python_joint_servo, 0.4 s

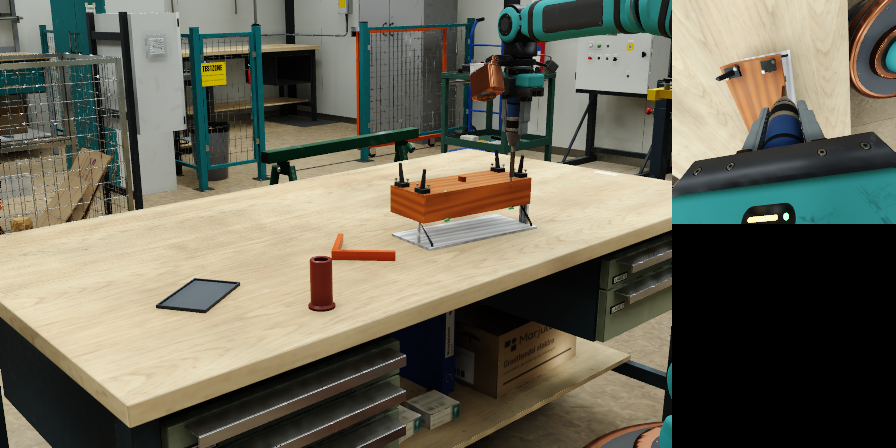R joints 10 -1 96 1 84 -100, 644 -99 238, 1 2 -100, -100 0 -1, 37. Camera -587 1229 505, 80 -54 -26, -57 -82 -2
arm.servo_j([0.174, -0.009, 1.682, 0.015, 1.470, -1.748])
arm.gripper.move(0.037)

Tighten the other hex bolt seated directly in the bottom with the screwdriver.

arm.servo_j([0.172, -0.007, 1.688, 0.012, 1.463, -1.747])
arm.gripper.move(0.027)
